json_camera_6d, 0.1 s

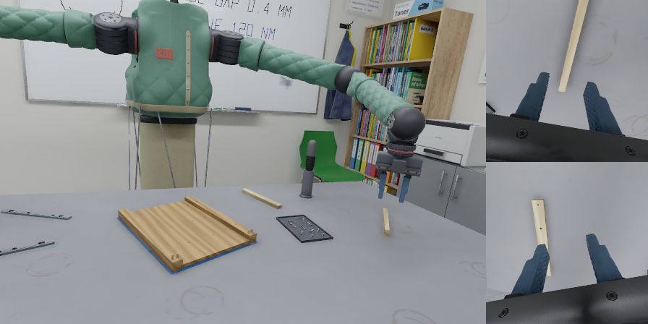R -775 6 702, -7 97 23, 73 21 -65, 46. L 422 97 848, -8 97 24, 91 16 -38, 43. Camera 362, 7 -97 -23
{"right": {"position": [-0.775, 0.006, 0.702], "rotation": [0.681, -0.119, 0.722, 0.729, 0.205, -0.653], "gripper": 0.046}, "left": {"position": [0.422, 0.097, 0.848], "rotation": [0.406, -0.187, 0.895, 0.911, 0.164, -0.379], "gripper": 0.043}}

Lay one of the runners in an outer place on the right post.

{"right": {"position": [-0.824, 0.017, 0.713], "rotation": [0.771, -0.092, 0.630, 0.633, 0.220, -0.742], "gripper": 0.040}, "left": {"position": [0.421, 0.098, 0.847], "rotation": [0.398, -0.189, 0.897, 0.914, 0.162, -0.372], "gripper": 0.038}}
